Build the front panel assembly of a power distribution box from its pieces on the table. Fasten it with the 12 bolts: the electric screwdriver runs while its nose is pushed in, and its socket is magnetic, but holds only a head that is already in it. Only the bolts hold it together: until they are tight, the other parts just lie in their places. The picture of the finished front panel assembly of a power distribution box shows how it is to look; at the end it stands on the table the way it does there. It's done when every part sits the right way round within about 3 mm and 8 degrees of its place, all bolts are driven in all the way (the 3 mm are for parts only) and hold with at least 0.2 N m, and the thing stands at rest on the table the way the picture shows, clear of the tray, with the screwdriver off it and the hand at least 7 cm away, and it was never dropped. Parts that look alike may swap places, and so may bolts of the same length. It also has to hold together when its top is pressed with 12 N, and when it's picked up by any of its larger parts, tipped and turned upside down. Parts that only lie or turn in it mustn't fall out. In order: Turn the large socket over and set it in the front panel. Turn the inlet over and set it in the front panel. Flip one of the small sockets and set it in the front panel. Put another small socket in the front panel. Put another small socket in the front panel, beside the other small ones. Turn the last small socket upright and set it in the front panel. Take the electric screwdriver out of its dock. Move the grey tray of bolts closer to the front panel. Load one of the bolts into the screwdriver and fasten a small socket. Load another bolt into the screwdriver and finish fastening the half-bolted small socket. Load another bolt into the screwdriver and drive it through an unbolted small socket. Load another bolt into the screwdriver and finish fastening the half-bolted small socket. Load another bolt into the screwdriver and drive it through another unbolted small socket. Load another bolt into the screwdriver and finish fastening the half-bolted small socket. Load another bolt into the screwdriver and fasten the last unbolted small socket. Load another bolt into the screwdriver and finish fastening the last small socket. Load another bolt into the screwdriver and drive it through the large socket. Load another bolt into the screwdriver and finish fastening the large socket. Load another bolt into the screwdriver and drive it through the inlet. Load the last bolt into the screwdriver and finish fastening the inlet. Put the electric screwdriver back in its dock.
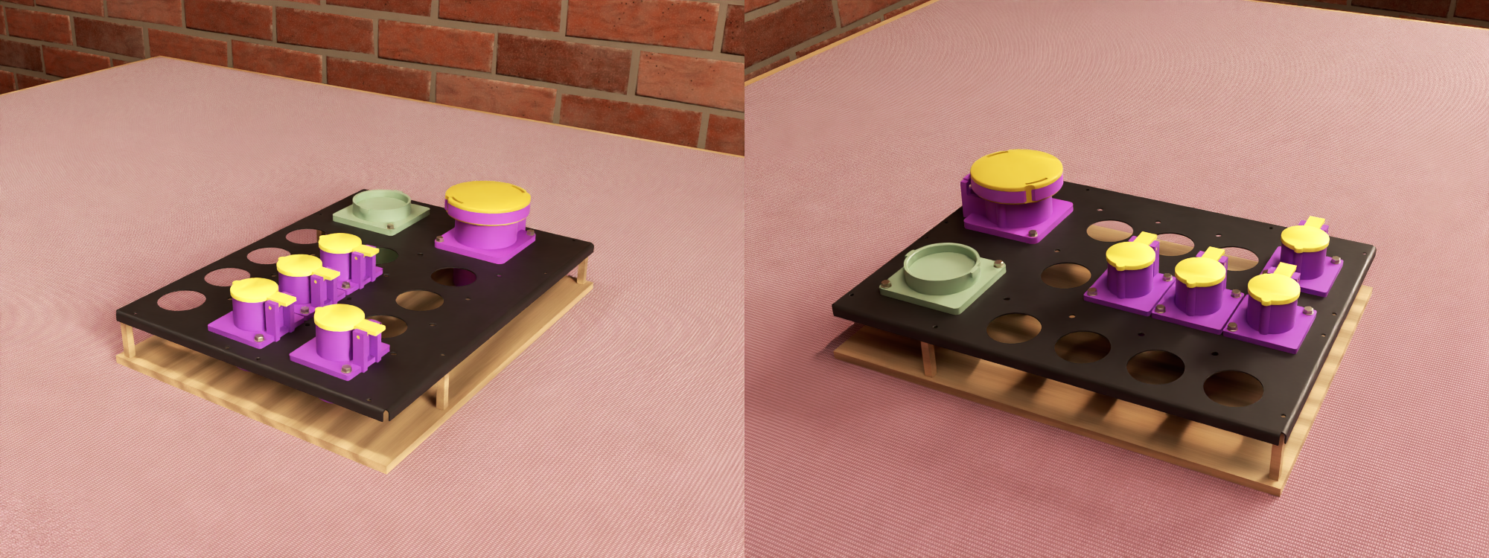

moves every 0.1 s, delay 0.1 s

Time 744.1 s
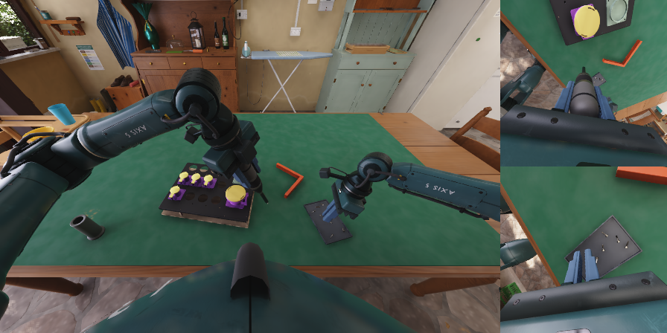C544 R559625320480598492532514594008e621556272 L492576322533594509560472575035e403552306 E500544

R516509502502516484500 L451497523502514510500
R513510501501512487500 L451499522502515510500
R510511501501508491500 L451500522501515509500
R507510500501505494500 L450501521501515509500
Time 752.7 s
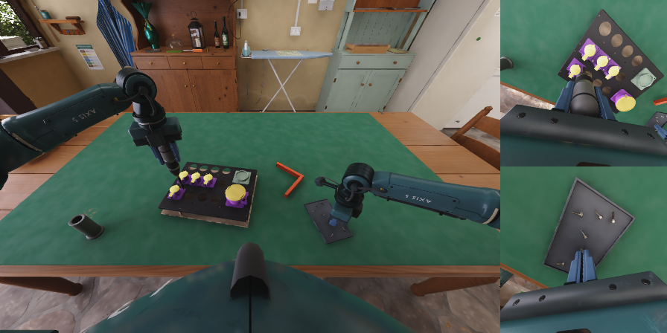C544 R567634321504600496556500583002e618558275 L436588347500600500597500526035e385547294 E500544

L500501500
hold
L500501500
L500501500
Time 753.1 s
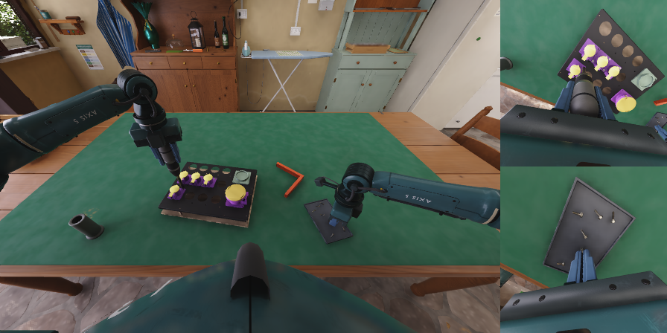C544 R567634321504600496556500583002e618558275 L436589347500600500597500526035e385547294 E500544

L500502500
L500502500
L500502500
L500501499
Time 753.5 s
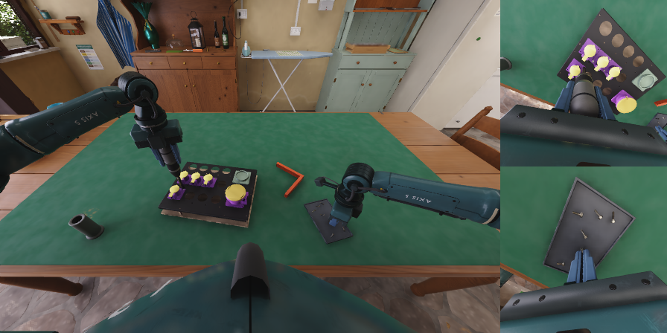C544 R567634321504600496556500583002e618558275 L436590347500600500597500526035e385548294 E500544

L500501499
L500501500
L500501501
L500499500
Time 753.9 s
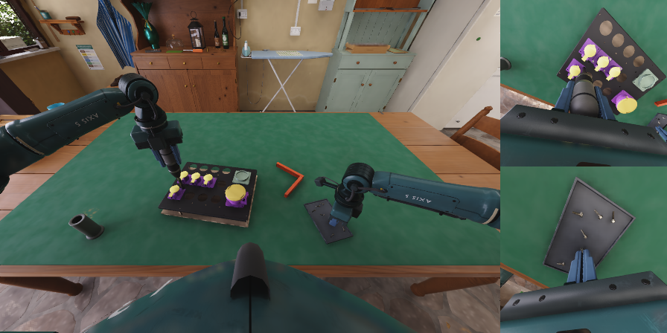C544 R567634321504600497556500583002e618558275 L436590347500600500597500526035e385548294 E500544

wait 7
L500500500
L500502500
L500503500
L500505500
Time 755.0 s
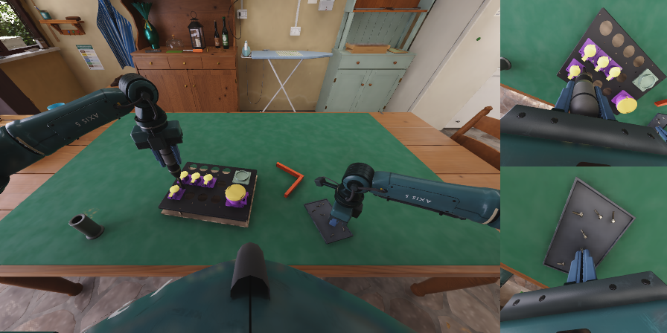C544 R567634321504600497556500583002e618558275 L436590347500600500597500526035e385548294 E500544

L500506501
hold
L500505500
hold
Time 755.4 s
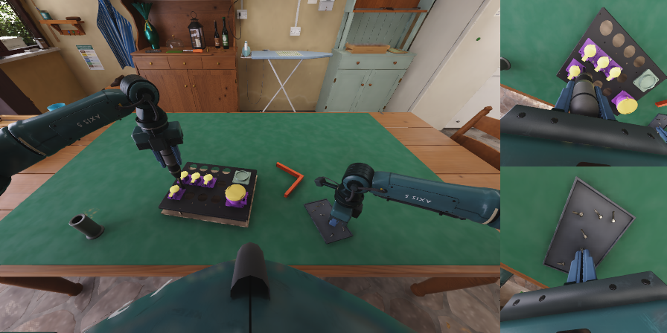C544 R566634321504600497556500583002e618558276 L436591347500600500597500526035e385548294 E500544

hold
hold
hold
L499505501
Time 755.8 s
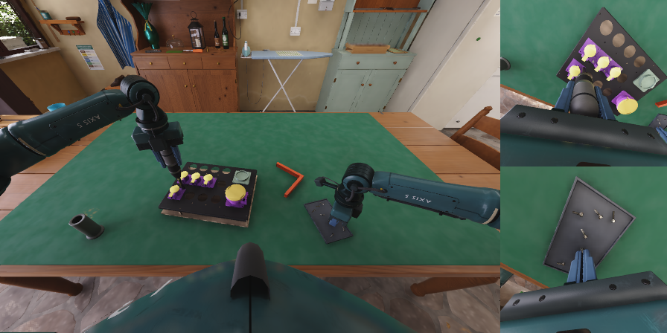C544 R566634321504600497556500583002e618558276 L436591347500600500597500526035e385548294 E500544

hold
hold
L500504500
hold
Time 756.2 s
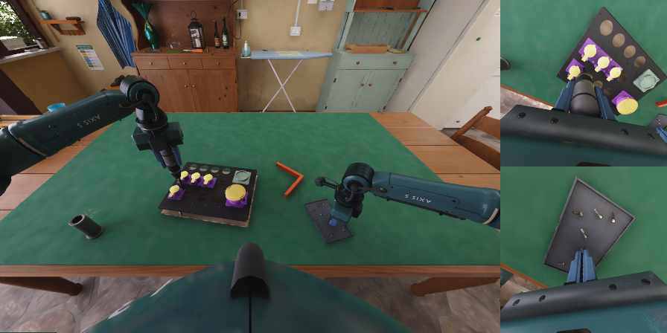C544 R566634321504600497556500583002e618558276 L436591347500600500597500526035e385548294 E500544

hold
hold
hold
hold
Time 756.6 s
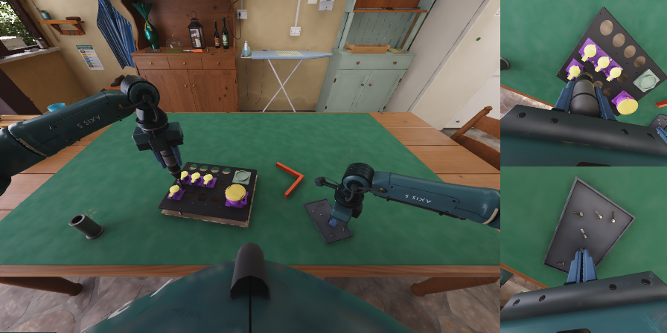C544 R566634321504600497556500583002e618558276 L436592347500600500597500526035e385548294 E500544

L500505500
hold
hold
hold
